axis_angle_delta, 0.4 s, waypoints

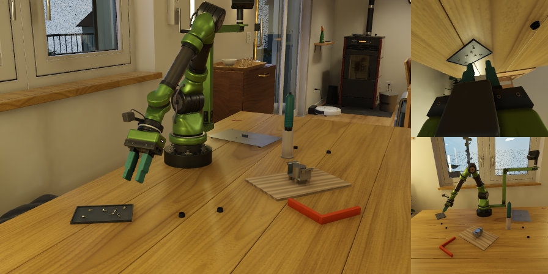R 65 -412 846, 0 -59 -81, 100 0 0, 28. Camera 716 -1305 1244, -43 87 -26, 90 45 1

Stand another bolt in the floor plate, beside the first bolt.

position: -1.6 -2.7 -3.3; rotation: 0.23 -0.78 0.58 0.6
